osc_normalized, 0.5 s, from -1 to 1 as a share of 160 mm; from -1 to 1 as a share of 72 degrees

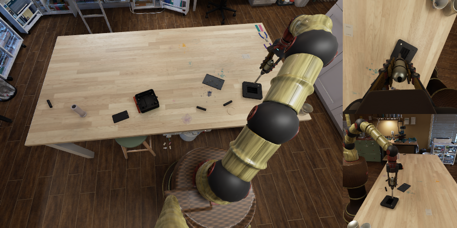R 638 -463 220, -3 -1 -100, -97 -25 3, 32. Base. Camera 40 180 966, 41 -4 -91, -9 -100 0

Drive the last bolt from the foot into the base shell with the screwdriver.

[-0.004, -0.316, -0.144, 0.009, -0.029, -0.002, 1.00, 0.000, 0.000, 0.000]
